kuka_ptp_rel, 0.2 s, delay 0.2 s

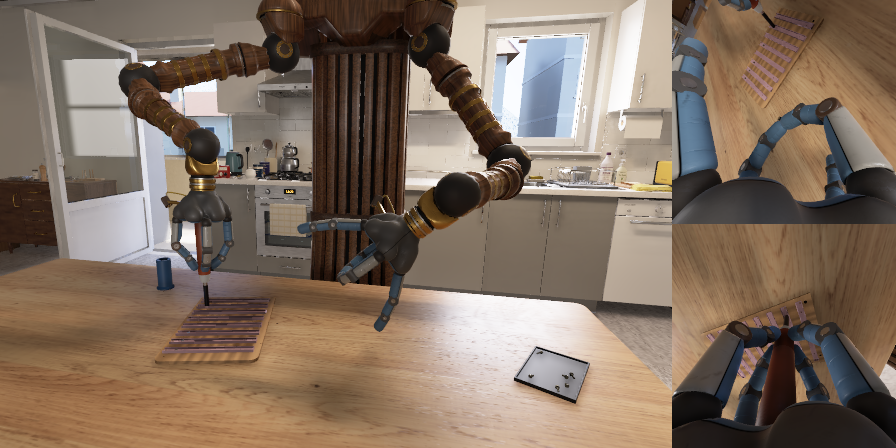R joints 57 76 -121 110 61 -67 -65, 561 -270 125, 4 -3 -100, -63 78 -5, 22, tips 0 -20 179, 21 0 178, 0 22 178, -21 1 178. L joints 60 39 -88 87 86 -69 17, 637 90 144, 0 -77 -64, -100 0 0, 0, tips 0 7 162, 126 0 172, 0 -8 162, -126 0 172. Torso joints 496. Base. Camera 1362 241 408, -96 -21 -20, -22 98 1

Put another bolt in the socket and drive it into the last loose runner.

R: PTP_REL {A1 0.11, A2 1.36, A3 0.49, A4 1.35, A5 1.04, A6 -0.27, A7 -1.93}
R: GRIP(7.4)
L: PTP_REL {A1 0.14, A2 -0.04, A3 -0.07, A4 0.13, A5 -0.04, A6 -0.01, A7 0.00}
